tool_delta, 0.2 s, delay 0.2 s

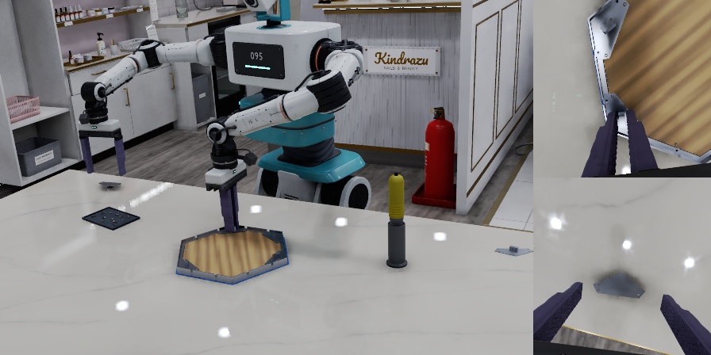R -568 661 2029, 0 100 0, -93 0 36, 112. L -142 695 1597, 1 100 0, -46 0 -89, 14. Base. Camera 721, -2 34 94, 100 7 0

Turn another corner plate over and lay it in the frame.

R500497511500500500489 L500500500 B500500500
